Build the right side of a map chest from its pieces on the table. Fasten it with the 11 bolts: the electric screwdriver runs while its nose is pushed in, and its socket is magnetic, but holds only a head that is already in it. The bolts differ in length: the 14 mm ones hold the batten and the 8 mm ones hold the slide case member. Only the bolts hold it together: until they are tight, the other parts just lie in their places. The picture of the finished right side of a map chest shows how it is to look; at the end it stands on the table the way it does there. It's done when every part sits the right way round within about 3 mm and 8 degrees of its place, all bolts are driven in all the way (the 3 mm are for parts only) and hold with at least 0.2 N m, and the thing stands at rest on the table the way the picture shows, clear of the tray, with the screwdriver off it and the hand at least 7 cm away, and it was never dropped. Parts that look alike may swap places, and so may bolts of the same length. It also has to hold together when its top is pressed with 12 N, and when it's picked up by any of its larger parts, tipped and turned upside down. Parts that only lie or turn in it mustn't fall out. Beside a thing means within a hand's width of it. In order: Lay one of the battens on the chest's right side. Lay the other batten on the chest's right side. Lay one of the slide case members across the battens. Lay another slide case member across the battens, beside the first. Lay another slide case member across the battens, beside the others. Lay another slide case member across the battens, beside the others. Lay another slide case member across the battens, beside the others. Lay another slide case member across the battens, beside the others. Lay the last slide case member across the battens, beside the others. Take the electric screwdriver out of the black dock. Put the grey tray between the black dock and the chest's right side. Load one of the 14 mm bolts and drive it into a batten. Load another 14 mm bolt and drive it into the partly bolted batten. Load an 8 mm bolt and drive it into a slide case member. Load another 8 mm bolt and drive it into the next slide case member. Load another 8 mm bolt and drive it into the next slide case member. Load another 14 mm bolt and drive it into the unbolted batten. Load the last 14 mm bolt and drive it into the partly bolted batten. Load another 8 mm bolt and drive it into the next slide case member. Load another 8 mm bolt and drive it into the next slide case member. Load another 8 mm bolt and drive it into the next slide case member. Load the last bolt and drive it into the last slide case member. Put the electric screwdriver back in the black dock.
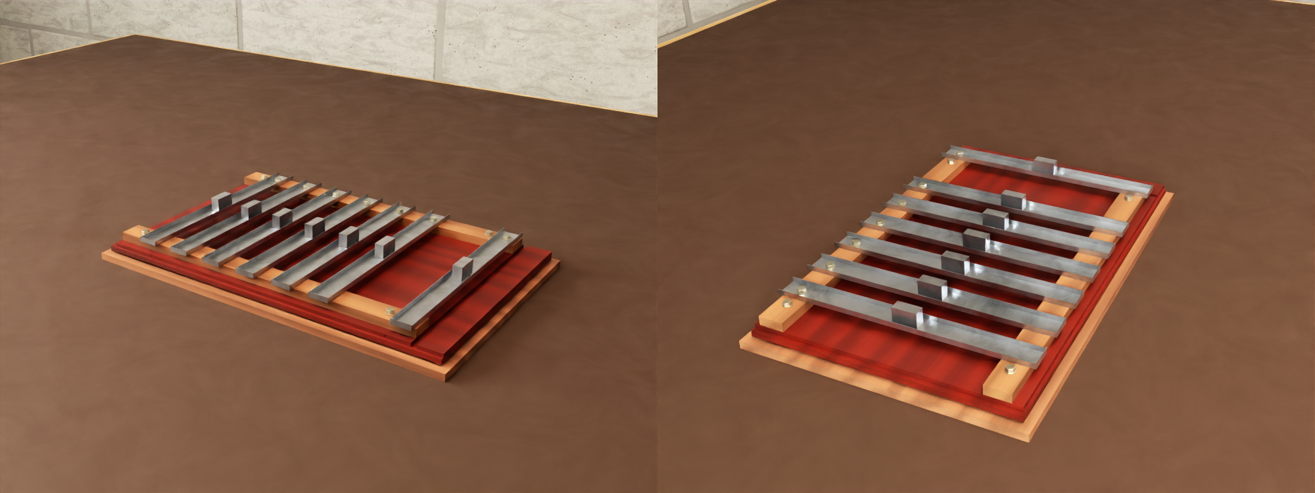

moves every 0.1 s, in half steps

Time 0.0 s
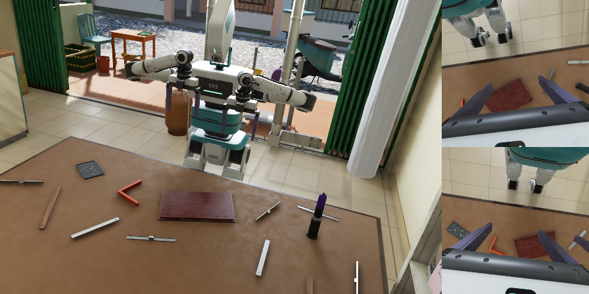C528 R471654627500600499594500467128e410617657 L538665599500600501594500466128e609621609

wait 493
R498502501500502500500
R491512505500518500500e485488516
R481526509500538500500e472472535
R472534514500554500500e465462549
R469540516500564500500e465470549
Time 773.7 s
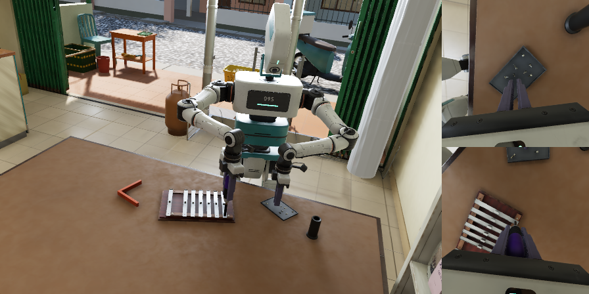C528 R528704536500600499540499408030e479636593 L588729564501600500497500400010e658653589

R500500506496500501500
R499500517482500500500
R498502525469500498500
R495502528465500496500
R497504527466502498500
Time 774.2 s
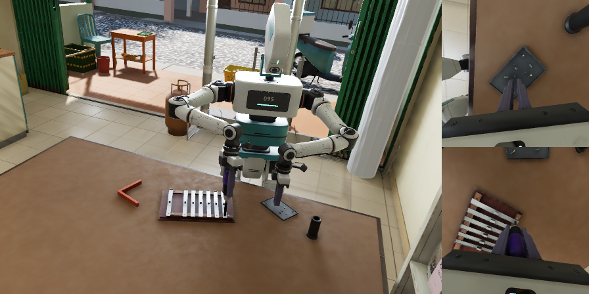C528 R528705542501597478540479411030e467637601 L588729564501600500497500400010e658653589

R498504525469502498500
R500502521476500500500
R501494513489500499500
R501484507
R501474504e498482501
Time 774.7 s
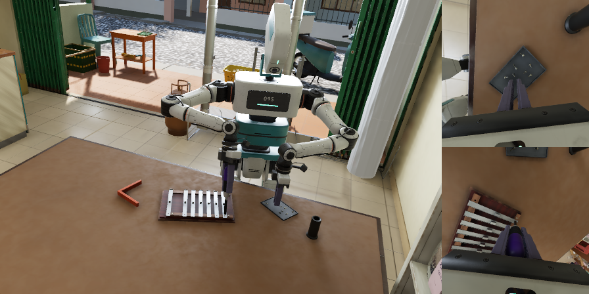C528 R528704546502592460539463416030e460638607 L588729564501600500497500400010e658653589

R501466504 Le500500500
R500460503e498478501
R500464500 Le503506500
R500474497e500484500
hold
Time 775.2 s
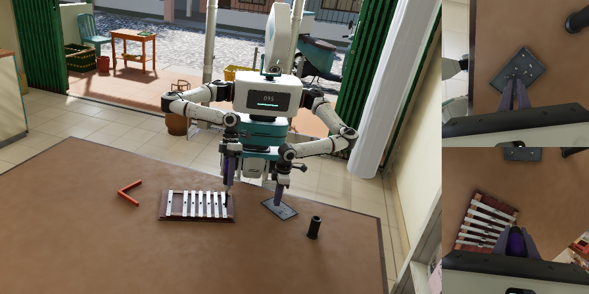C528 R528697547502592461539463416030e460634607 L588730564501600500497500400010e657653589

hold
hold
hold
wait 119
L503502500500498500500
L508504501500492500500
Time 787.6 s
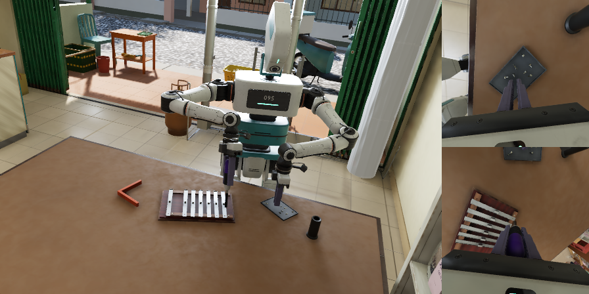C528 R528696547502592460539463416030e460633607 L588729564501600500498500400010e658652589

L510508502501490502500
L507512502501492502500
L504514499500496500500
L503514500
L501512502
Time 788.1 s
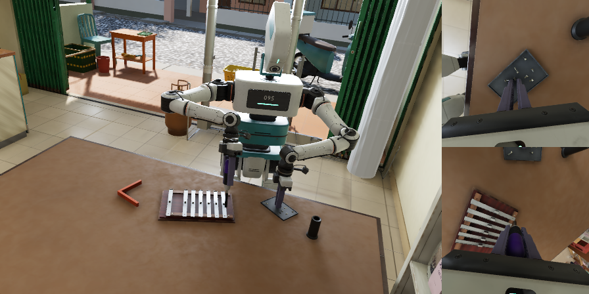C528 R528696547502592460539463416030e460633607 L590733564500600501504501400010e659654590

hold
hold
L499500498500500500497
hold
hold
hold
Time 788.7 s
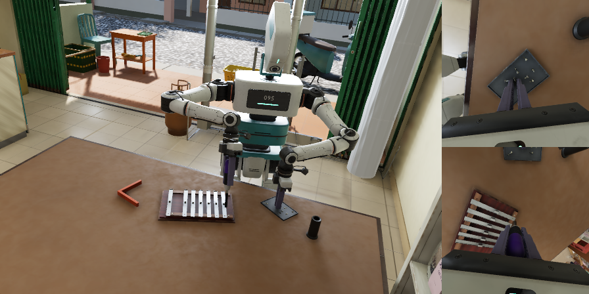C528 R528696547502592460539463416030e460633607 L590733564500600501504501400010e659654590

hold
L500500503500500500497
hold
hold
hold
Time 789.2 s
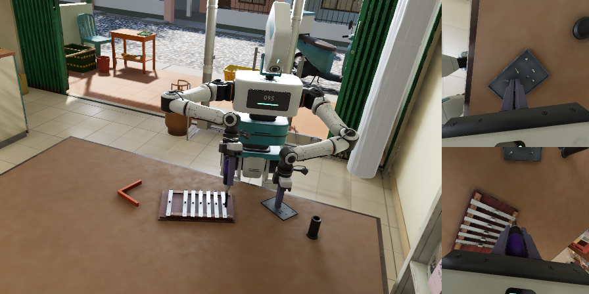C528 R528696547502592460539463416030e460633607 L589733564500600500504500400002e659654590

hold
L500500500500500500508
hold
hold
hold
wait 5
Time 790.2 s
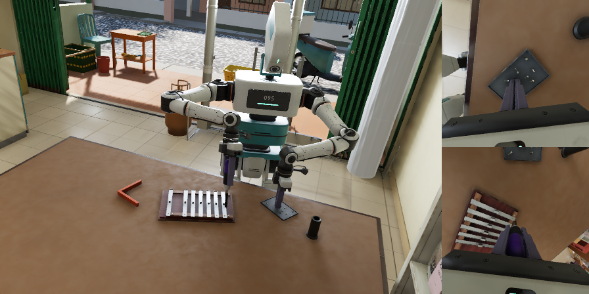C528 R528696547502592460539463416030e460633607 L589733564500600501504500400002e659654590

R501492502 L500492500500500500490
R501480502 L500470500
R503468503502506496500 L500452500500508503500
R509466508505520485500 L499448498500526506500
R518472511509532477500 L494458500499546511500
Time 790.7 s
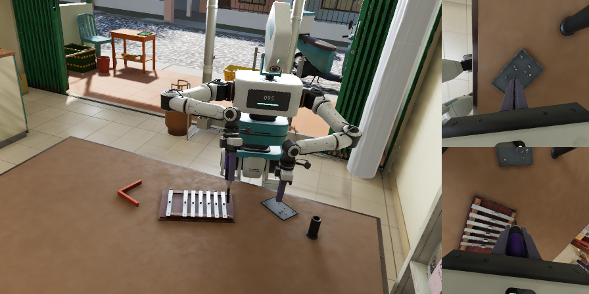C528 R530690548505593463527463411030e460631607 L589723564497600500490500401002e661650590

R525484513512538474500 L492478499499560514500
R526492515513542473500 L490492498495566515500
R526494515513544473500 L492496497493568517500
R524494516515542474500 L493496498490568516500
R524494516516542476500 L493496498487566519500
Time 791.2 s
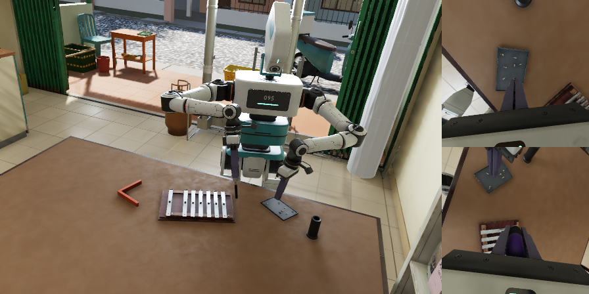C528 R537688552515594471481474405030e461633606 L587721563482598501434489426002e667650593

R524492516517542474500 L492498499486566517500
R527490516519542476500 L492496499483566517500
R524490516520542477500 L492496499480566517500
R526490515520542477500 L493496498480566517500e520500511
R525492513521542479500e502500499 L492496499478564517500
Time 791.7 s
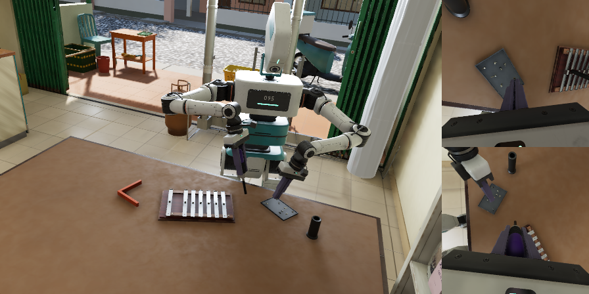C528 R544686556527594480441500419030e461635606 L585720563467594500407467482002e673651596

R526492515523542480500 L492494499475564517500
R526490515523542480500 L492494499475564517500
R524490516525542481500 L493496498472562516500
R524490516527542482500 L492496499470560518500
R526492515527542482500 L492496499468560518500
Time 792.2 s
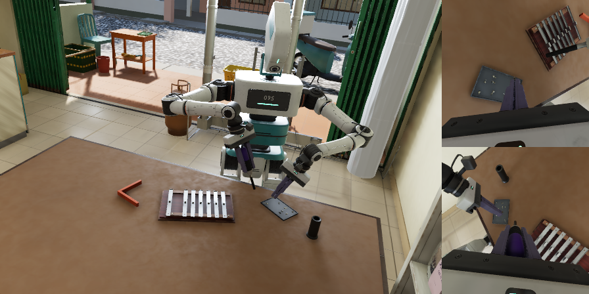C528 R551684560538592489417529452030e462636605 L582719563452588500422457545002e678653601

R526492515528542484500 L490494498465560517500
R524490516529540485500 L493494498463558516500
R526494515529540485500 L494494500462556517500
R529502515528538486500 L492494499460556518500
R529512512523530490500 L492496499459554517500
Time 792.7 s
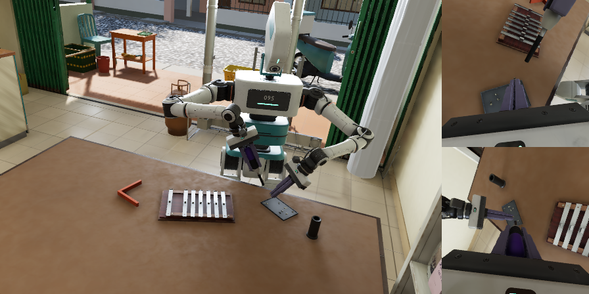C528 R559683564548587497413548495030e463638604 L580717562438578500466473590002e682657605

R524522506515516495500 L492494499458552515500
R518526503 L494494500461546516500
R513522502 L496496498466538513500
R510514502 L497498500475526508500
L497498500487512503500
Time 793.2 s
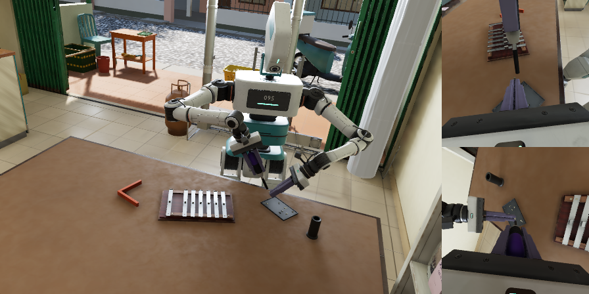C528 R563689564549587499413549501030e465642603 L578716562430571501501500600002e684661608

hold
L500502500500502500500
hold
L500500500
hold
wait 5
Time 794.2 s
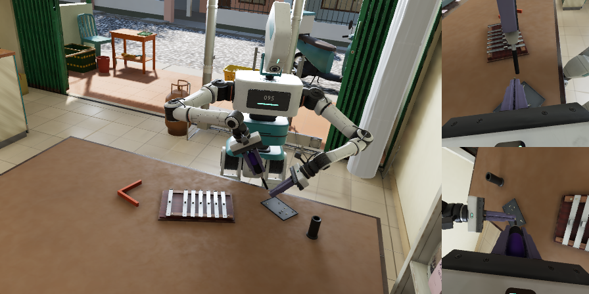C528 R563689564549587499413549501030e465642603 L578716562430571501502500600002e684661608

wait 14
R502500499
R503502492
R505504488500502497500
R504504489
R505504493500500500500
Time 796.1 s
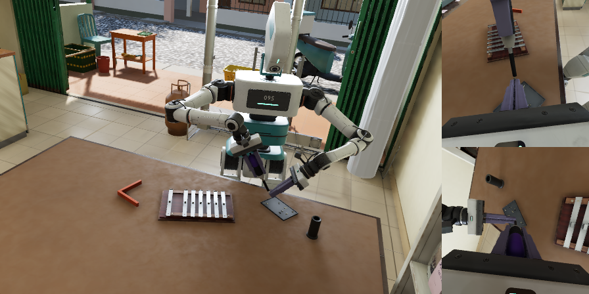C528 R564690562550586499414550502030e466642602 L578716562430571501502500600002e684661608

R505504496
R505504496496494501500
R503504497484476500500e502496499 L500498500
R502502499476460500500
R498502501473454500500 L498498501
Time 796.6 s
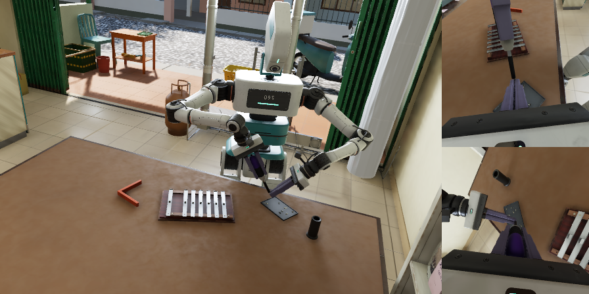C528 R565691561550587499415549482030e467642602 L578716562430571501502500600002e684661608

R498502504473452500500
R500500506473452500500
R502500506473454502500
R505498503473454502500
R506498500473452500500
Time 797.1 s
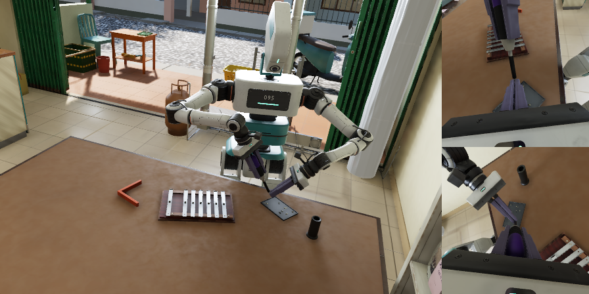C528 R565691563550587498436535431030e467643602 L578716562430571501502500600001e684661608

R504498499473452500500
R502498499473454500500
R500500497473454500500
R497502497476458500500
R499502498486476499500
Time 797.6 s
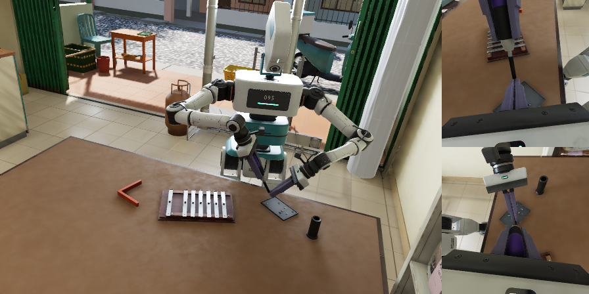C528 R565691562550586499471516406030e468645602 L578716562430571501502501600002e684661608

R500502500500504500500
R501500502520536501500
R500498500534560500500
R500498500540570500500
R502498499541572499500e499488498
